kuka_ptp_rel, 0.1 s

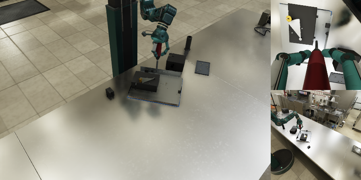R joints 18 17 103 -36 -95 -131, 455 -197 213, 0 -4 -100, -19 98 -4, 28, tips 0 -21 151, 21 12 152, -20 11 151. Torso joints 783. Base. Camera 1154 -1002 932, -54 48 -69, 67 74 0

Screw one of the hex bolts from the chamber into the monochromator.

PTP_REL {A1 0.18, A2 -0.21, A3 -1.17, A4 0.12, A5 1.20, A6 0.68}
GRIP(13.5)
